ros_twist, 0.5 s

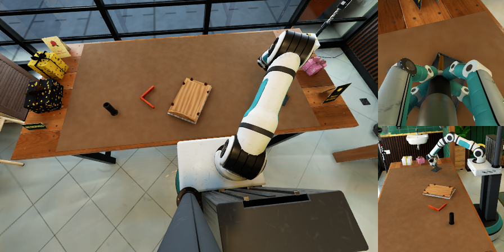R 528 -492 87, -29 -69 -66, -40 72 -57, 21, tips 0 -22 144, 17 -7 141, 10 12 141, -11 13 142, -19 -7 143. Base. Camera 1 179 836, 38 -4 -93, -10 -100 0

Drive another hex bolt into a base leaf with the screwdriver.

twist: {linear: {x: -0.055, y: 0.047, z: -0.032}, angular: {x: -0.43, y: -0.27, z: 0.46}}
gripper: {position: 0.006}
thumb: {thumb_x: 0.000, thumb_y: 0.000, thumb_z: 0.000}
index: {index_x: 0.000, index_y: 0.000, index_z: 0.000}
middle: {middle_x: -0.002, middle_y: -0.001, middle_z: -0.001}
ring: {ring_x: 0.000, ring_y: 0.000, ring_z: 0.000}
little: {little_x: 0.000, little_y: 0.000, little_z: 0.000}
cmd_vel: {linear: {x: 0.000, y: 0.000}, angular: {z: 0.000}}
